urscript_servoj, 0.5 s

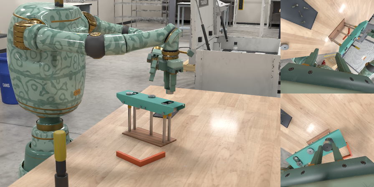R joints 94 10 -77 54 121 -116 31, 612 -77 233, -1 8 -100, 77 -64 -5, 30. L joints 55 72 -55 108 141 -77 57, 429 250 199, 0 -73 -68, 25 -66 71, 56. Torso joints 311. Base. Camera 1033 -1607 635, -32 91 -26, 94 34 1
servoj([1.6348, 0.1693, -1.3503, 0.9346, 2.1152, -2.0179, 0.5492]) # right
rq_move(185) # right
servoj([0.9574, 1.2546, -0.9529, 1.8820, 2.4546, -1.3401, 1.0034]) # left
rq_move(125) # left
set_torso([0.311])
set_base([0.000, 0.000, 0.0000])

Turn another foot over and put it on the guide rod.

servoj([1.6138, 0.1206, -1.3776, 0.8746, 2.0498, -2.0193, 0.4873]) # right
rq_move(208) # right
servoj([0.9110, 1.4322, -1.0199, 1.9224, 2.2221, -1.4048, 1.1217]) # left
set_base([0.000, 0.000, -0.0002])
